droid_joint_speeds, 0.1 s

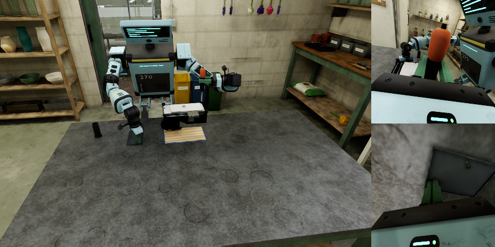R joints 113 6 -106 42 -76 74 97, 652 -93 776, -4 8 -100, -89 -45 0, 2. L joints 80 43 -11 73 -41 101 -59, 521 305 1108, -16 -99 0, -99 16 -1, 29. Torso joints 374. Base. Camera 1752 76 1593, -84 9 -54, 11 99 0

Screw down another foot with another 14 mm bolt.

[0.00, 0.00, 0.00, 0.00, 0.00, 0.00, 0.00, 1.00, 0.00, 0.00, 0.00, 0.00, 0.00, 0.00, 0.00, 1.00, 0.000, 0.000, 0.000, 0.00]
